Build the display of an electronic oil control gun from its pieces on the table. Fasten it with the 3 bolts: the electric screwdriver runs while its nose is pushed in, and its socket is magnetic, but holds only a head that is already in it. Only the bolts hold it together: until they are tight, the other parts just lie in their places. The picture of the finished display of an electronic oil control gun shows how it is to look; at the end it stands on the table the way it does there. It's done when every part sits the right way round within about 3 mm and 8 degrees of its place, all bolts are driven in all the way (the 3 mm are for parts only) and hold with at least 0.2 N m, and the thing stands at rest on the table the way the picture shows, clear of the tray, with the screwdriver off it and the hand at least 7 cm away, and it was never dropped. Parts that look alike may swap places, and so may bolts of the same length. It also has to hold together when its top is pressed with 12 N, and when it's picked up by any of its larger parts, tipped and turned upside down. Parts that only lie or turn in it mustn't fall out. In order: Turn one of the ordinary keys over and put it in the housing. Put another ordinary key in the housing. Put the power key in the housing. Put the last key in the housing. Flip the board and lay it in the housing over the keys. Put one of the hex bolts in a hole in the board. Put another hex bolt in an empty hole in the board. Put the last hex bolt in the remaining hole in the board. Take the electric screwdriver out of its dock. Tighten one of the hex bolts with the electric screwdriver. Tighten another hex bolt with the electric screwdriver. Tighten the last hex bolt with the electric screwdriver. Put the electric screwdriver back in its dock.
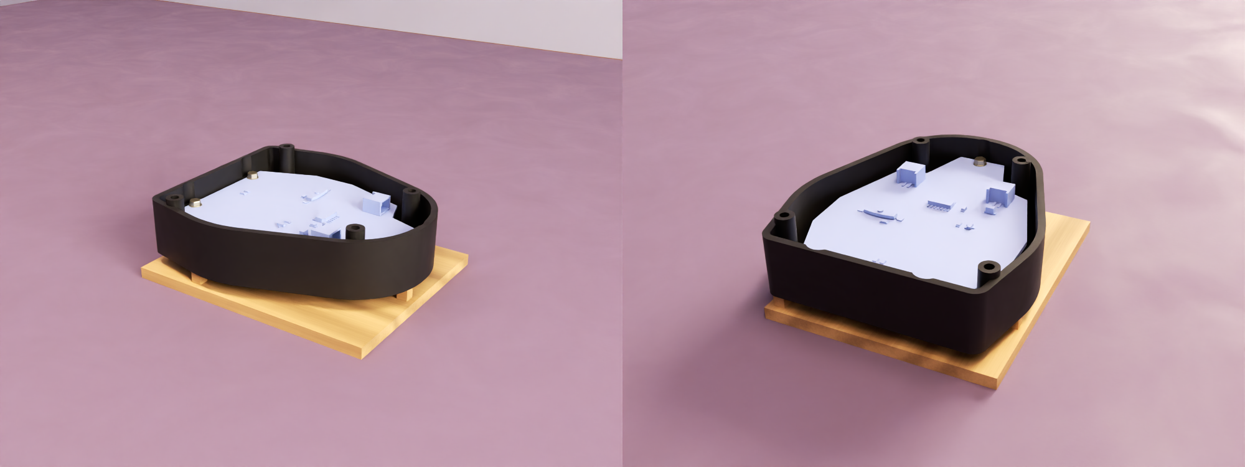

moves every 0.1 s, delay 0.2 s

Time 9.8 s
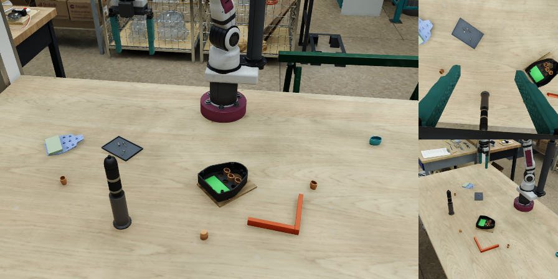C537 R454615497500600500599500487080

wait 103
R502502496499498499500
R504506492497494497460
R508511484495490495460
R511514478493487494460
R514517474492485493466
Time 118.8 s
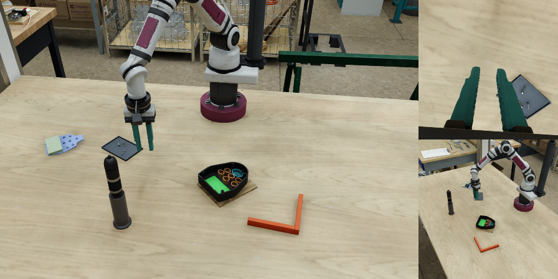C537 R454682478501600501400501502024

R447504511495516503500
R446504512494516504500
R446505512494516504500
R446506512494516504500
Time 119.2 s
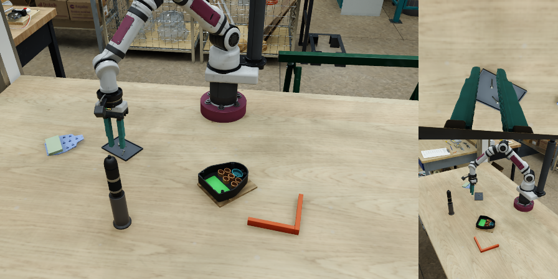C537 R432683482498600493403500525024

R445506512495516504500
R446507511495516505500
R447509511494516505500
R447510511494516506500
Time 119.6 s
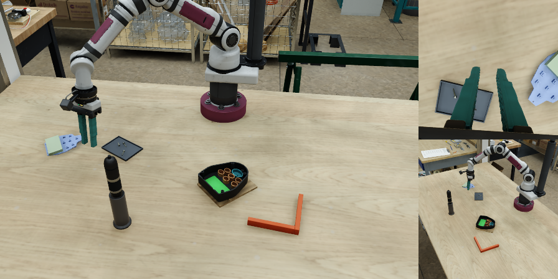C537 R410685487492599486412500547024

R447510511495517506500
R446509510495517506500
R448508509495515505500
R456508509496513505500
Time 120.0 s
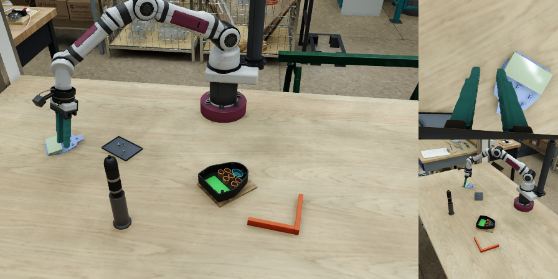C537 R388689491483597481425499566024

R468508507497510505500
R483505503
hold
hold
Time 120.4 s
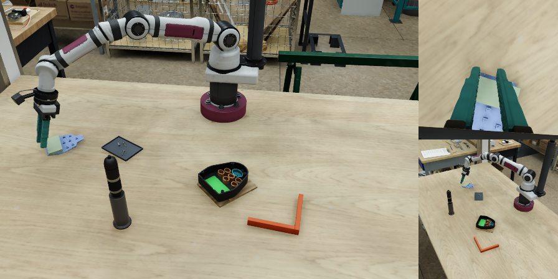C537 R370692495474595480439500579024

R500500499
hold
hold
hold
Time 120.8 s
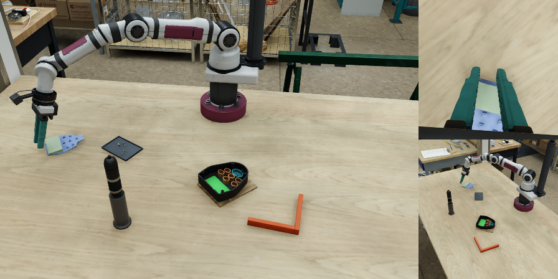C537 R368692495472594480439499580024

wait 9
R500501500
R499505500
R498511499
R499514499
R501515500
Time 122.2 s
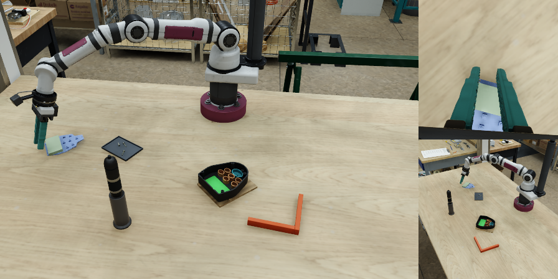C537 R368694495472594480439499580024

R505511503
R509506507
R513503510
R516501512
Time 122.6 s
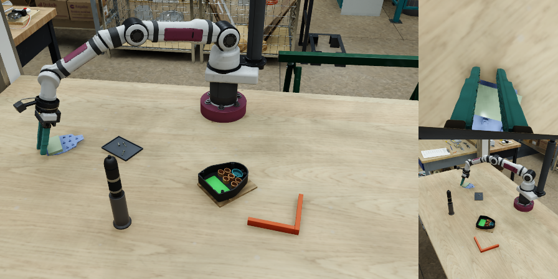C537 R369699496472594480439499580024

R518502513500500499500
R518501513
R518501513
R518500513
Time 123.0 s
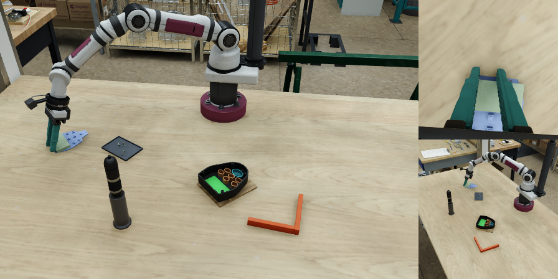C537 R376699501472594479440500580024

R517500513
R517500513
R517501513
R517501512
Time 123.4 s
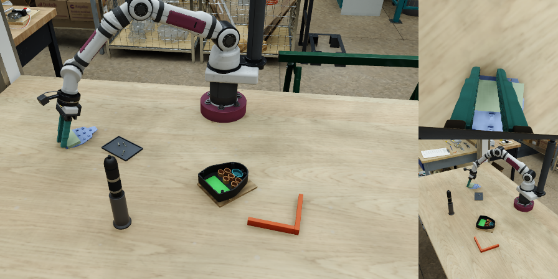C537 R383699506472594479439500580024

R516500511
R515497510
R509490506
R501483501
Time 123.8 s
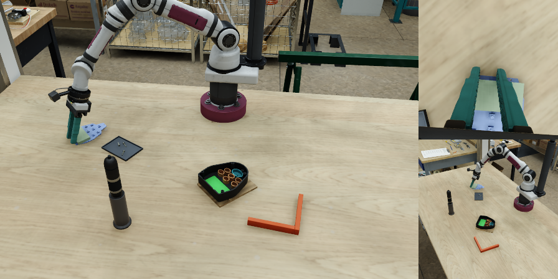C537 R389699511472594479439500580024

R497483498
R497487498
R499493499
hold
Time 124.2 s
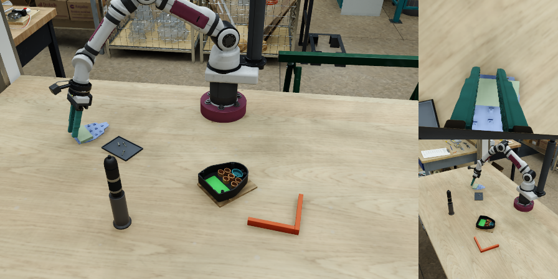C537 R390693512472594479439500580024

R500500500
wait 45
R500500500500499500500
R500500500501497500500
R501500501503493500500
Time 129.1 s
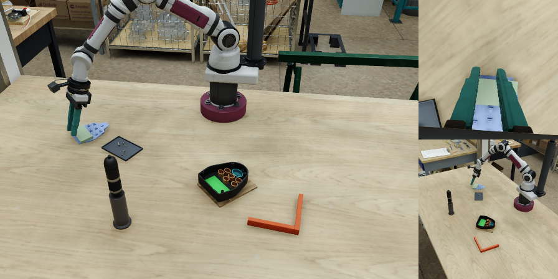C537 R390692512473594480439500580024

R502499501505488499500
R503499501506484499500
R503499501506482499500
R503499502506482499500
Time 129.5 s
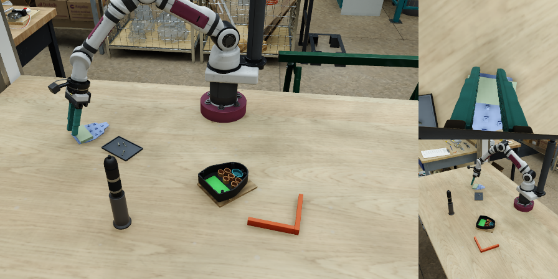C537 R390692512475595481432497573024

R503500502507482498500
R503500502507482498500
R503499502507482499500
R503499502507482499530
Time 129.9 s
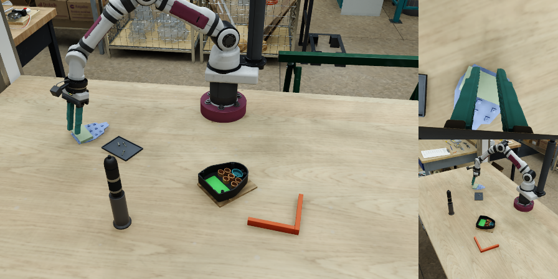C537 R392692512481597484415492552024

R503500501507483498500
R503500501507483498500
R503500502507482498500
R503500502507482498500
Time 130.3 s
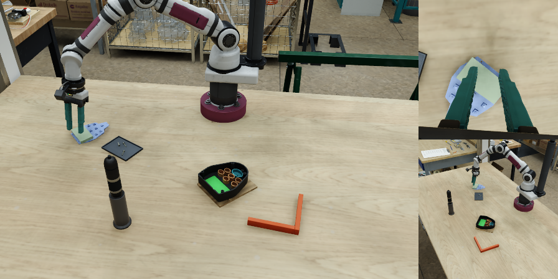C537 R393691513487599490404490527038

R503499502507482497500
R503499502507483497500
R503500501507483497500
R504500501507483497500
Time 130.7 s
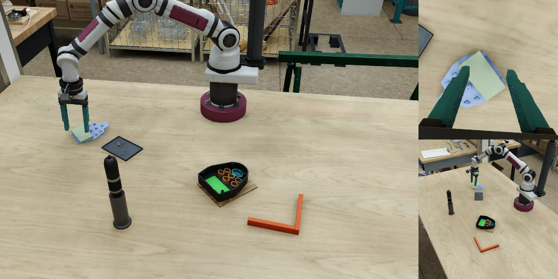C537 R394691514492600497400492500054

R504501502507482497500
R503500502507482497500
R503500502507483497500
R503500502507483496500
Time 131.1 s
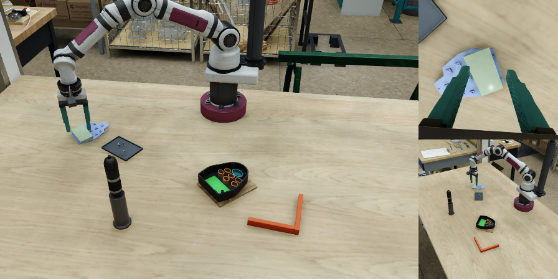C537 R396691515495600506403497474054

R503501502507483496500
R503503501507484496500
R503505501506487497500
R502505501504492498500
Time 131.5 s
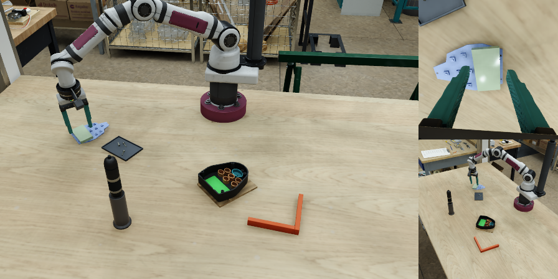C537 R397691516498599515413506451054

R501502500502496499500
R500501500
hold
hold
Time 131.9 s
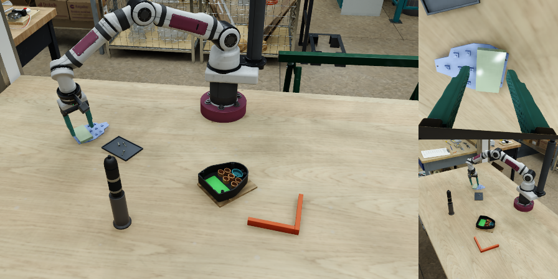C537 R398693516498598521421512440054

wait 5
R500502500
R500507499499500501500
R500511499
R500513499499501501500
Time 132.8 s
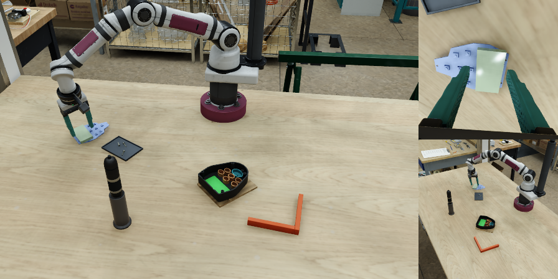C537 R398693516498598521421512440054

R501511500
R501508500
hold
R500502500
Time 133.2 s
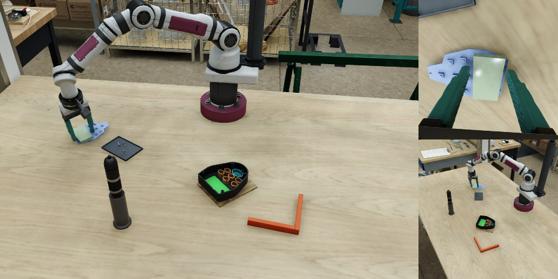C537 R398698516497598520420510440054

R500501500500499500460
R500500500500499500460
R500500500500500500460
R500500500500500500460
